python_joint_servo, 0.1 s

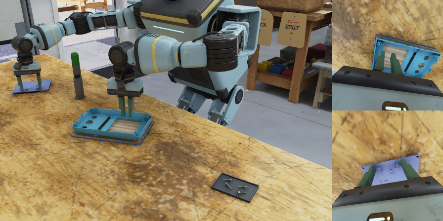R joints 105 62 -83 65 86 -81 126, 551 -545 27, 0 0 -100, 84 -54 0, 72. L joints 123 32 -97 103 -89 84 102, 501 126 105, 0 0 -100, 52 -85 0, 17. Torso joints 362. Base. Camera 1108 933 597, -63 -64 -44, -71 71 -1
right.servo_j([1.826, 1.082, -1.452, 1.143, 1.503, -1.410, 2.195])
right.gripper.move(0.072)
left.servo_j([2.152, 0.558, -1.700, 1.791, -1.551, 1.464, 1.775])
left.gripper.move(0.017)
torso.move(0.362)
base.move(0.000, 0.000, 0.000)

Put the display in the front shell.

right.servo_j([1.816, 1.077, -1.452, 1.134, 1.503, -1.400, 2.192])
left.servo_j([2.152, 0.556, -1.700, 1.788, -1.550, 1.465, 1.773])
